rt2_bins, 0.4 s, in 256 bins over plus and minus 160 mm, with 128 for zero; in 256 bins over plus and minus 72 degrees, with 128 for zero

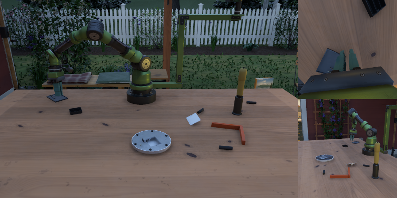R 55 -451 56, 16 4 -99, 98 -8 16, 15. Camera 1311 31 539, -92 1 -38, 1 100 0

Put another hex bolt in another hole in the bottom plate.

0 92 101 117 125 141 132 214
